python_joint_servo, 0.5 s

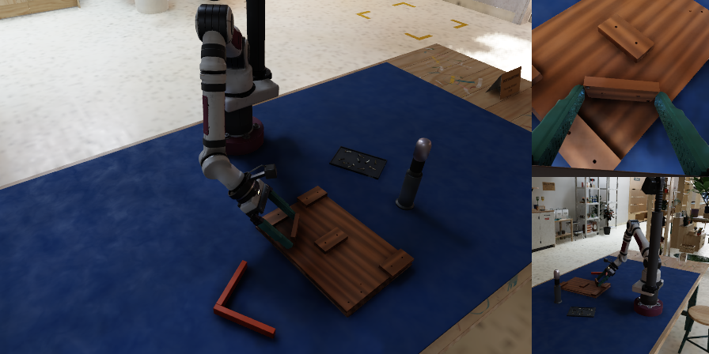R joints 37 51 108 63 54 17, 427 -106 35, 50 50 -71, 71 -71 -1, 80. Camera 923 -510 741, -63 42 -65, 55 83 1
arm.servo_j([0.639, 0.886, 1.879, 1.092, 0.938, 0.293])
arm.gripper.move(0.080)

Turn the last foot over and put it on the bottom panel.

arm.servo_j([0.557, 0.819, 1.874, 0.977, 0.775, 0.572])
